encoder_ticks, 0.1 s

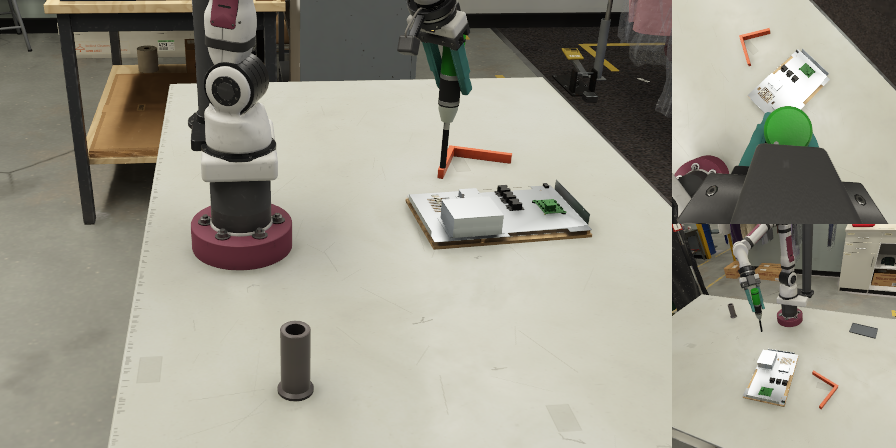R joints 23 -4 118 13 69 -103, 338 -26 1051, 35 35 -87, 71 -71 0, 34. Camera 1 -1324 1496, 11 88 -47, 99 -11 2
2315,2002,3396,2201,2827,879,34

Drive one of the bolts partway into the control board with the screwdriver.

2216,2042,3356,2209,2822,885,24
